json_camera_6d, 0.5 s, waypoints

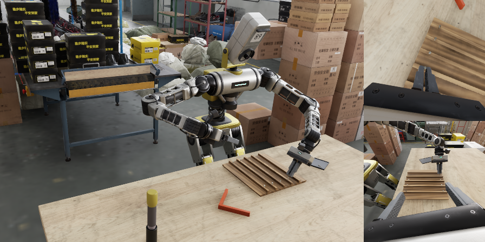R 199 80 1503, 75 28 59, 57 16 -80, 100. L 515 250 1627, -50 87 1, -62 -36 69, 6. Base. Camera 897, 5 -92 -39
{"right": {"position": [0.199, 0.080, 1.503], "rotation": [0.320, -0.947, 0.042, 0.573, 0.158, -0.804], "gripper": 0.100}, "left": {"position": [0.515, 0.250, 1.627], "rotation": [-0.602, -0.338, -0.724, -0.625, -0.365, 0.690], "gripper": 0.006}, "base": [0.000, 0.000, 0.000]}

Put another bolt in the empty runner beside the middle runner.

{"right": {"position": [0.199, 0.080, 1.503], "rotation": [0.319, -0.947, 0.042, 0.573, 0.158, -0.804], "gripper": 0.100}, "left": {"position": [0.514, 0.257, 1.631], "rotation": [-0.602, -0.338, -0.723, -0.625, -0.365, 0.690], "gripper": 0.000}, "base": [0.000, 0.000, 0.000]}
